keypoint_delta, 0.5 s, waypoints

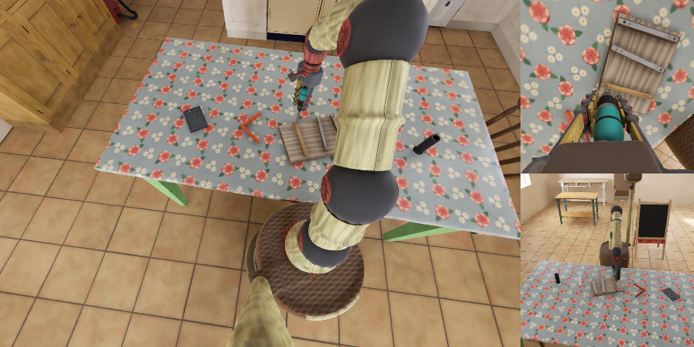R 182 686 639, -1 100 -3, 52 -2 -86, 34. Base. Camera 1623, 0 92 40, 100 0 0

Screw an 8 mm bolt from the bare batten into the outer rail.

R496505499517500471483501529 B500500500
